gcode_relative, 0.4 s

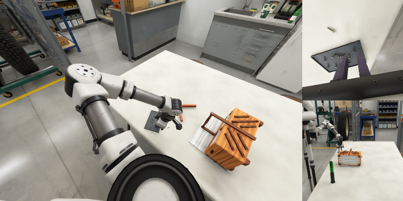R 591 0 45, 10 30 -95, -94 33 0, 22. Base. Head 5 49. Camera 247 7 664, 65 6 -76, 9 -100 0

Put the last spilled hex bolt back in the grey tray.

G91 G1 X1.7 Y-20.5 Z3.3 A1.2 B-0.4 C15.3 S22.0
